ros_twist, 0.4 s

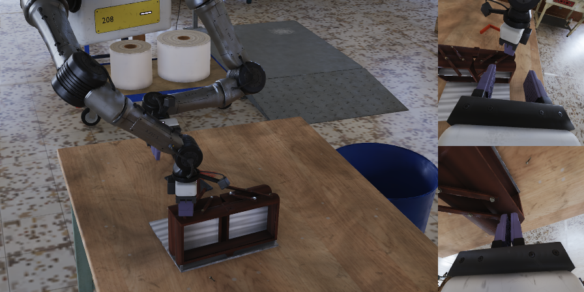R 500 -72 183, 0 0 -100, 84 -54 0, 5. L 341 -25 274, 90 -26 -36, -27 -96 0, 54. Base. Camera 1778 -906 1174, -71 52 -46, 58 81 2

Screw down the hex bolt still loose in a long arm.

right_twist: {linear: {x: 0.000, y: 0.000, z: -0.002}, angular: {x: 0.00, y: 0.00, z: -1.03}}
right_gripper: {position: 0.000}
left_twist: {linear: {x: 0.000, y: 0.000, z: 0.000}, angular: {x: 0.00, y: 0.00, z: 0.00}}
left_gripper: {position: 0.054}
cmd_vel: {linear: {x: 0.000, y: 0.000}, angular: {z: 0.000}}
